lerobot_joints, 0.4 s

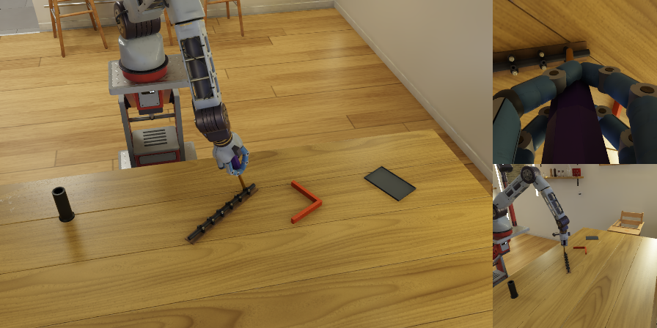R joints -17 49 105 35 39 -140, 678 237 145, -22 31 -92, -56 74 38, 0, tips 21 0 143, 18 9 146, -18 4 143, -18 -5 145. Torso joints 530. Base. Camera 1806 4 1125, -74 17 -64, 22 98 1
{"j1.pos": -16.9, "j2.pos": 49.2, "j3.pos": 104.8, "j4.pos": 34.9, "j5.pos": 39.1, "j6.pos": -140.0, "grip.pos": 0, "thumb_x.pos": 21.3, "thumb_y.pos": -0.3, "thumb_z.pos": 142.7, "index_x.pos": 18.4, "index_y.pos": 8.8, "index_z.pos": 145.8, "middle_x.pos": -18.4, "middle_y.pos": 4.2, "middle_z.pos": 143.2, "ring_x.pos": -18.4, "ring_y.pos": -5.5, "ring_z.pos": 145.1, "t1.pos": 530.5, "forward.pos": 0.0, "left.pos": 0.0, "turn_left.pos": 0.0}

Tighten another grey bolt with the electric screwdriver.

{"j1.pos": -23.9, "j2.pos": 45.2, "j3.pos": 108.7, "j4.pos": 25.4, "j5.pos": 30.2, "j6.pos": -126.1, "grip.pos": 0, "thumb_x.pos": 17.1, "thumb_y.pos": 18.2, "thumb_z.pos": 129.9, "index_x.pos": 18.4, "index_y.pos": -27.4, "index_z.pos": 121.7, "middle_x.pos": -18.4, "middle_y.pos": -24.0, "middle_z.pos": 123.6, "ring_x.pos": -18.4, "ring_y.pos": 27.8, "ring_z.pos": 121.9, "t1.pos": 530.6, "forward.pos": 0.0, "left.pos": 0.0, "turn_left.pos": 0.0}
